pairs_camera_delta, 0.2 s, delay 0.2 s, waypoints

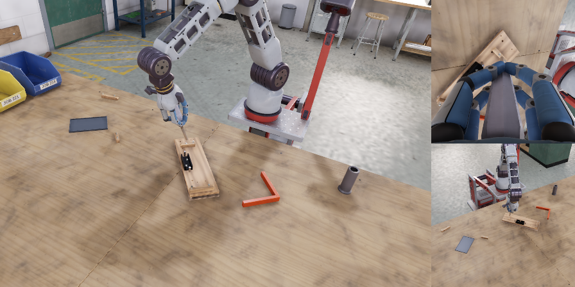R -129 -86 1101, 19 59 78, 40 -77 49, 0, tips 21 -2 144, 18 7 145, -18 3 145, -18 -6 145. Base. Camera 764, 9 -80 -59

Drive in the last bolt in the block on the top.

position x=+53 y=-36 z=+16 rotation rx=-15.1 ry=-9.8 rz=+10.9 thumb thumb_x=-3 thumb_y=+22 thumb_z=-15 index index_x=+0 index_y=-35 index_z=-24 middle middle_x=+0 middle_y=-34 middle_z=-26 ring ring_x=+0 ring_y=+34 ring_z=-24 | base forward=+0 left=+0 turn_left=+0.0
